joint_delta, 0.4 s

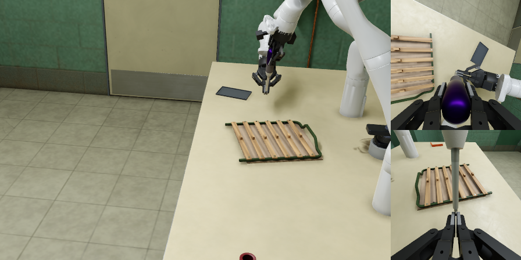R joints -57 58 -45 110 -20 48 127, 437 -272 112, 0 83 -56, 100 0 0, 2. L joints 32 34 -37 75 25 55 -86, 434 -175 286, 21 -33 -92, 23 -90 37, 36. Camera 543 1535 884, 9 -87 -48, -99 -12 3

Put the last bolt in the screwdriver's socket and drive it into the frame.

R500500499500500500500499 L493488495488490522511464
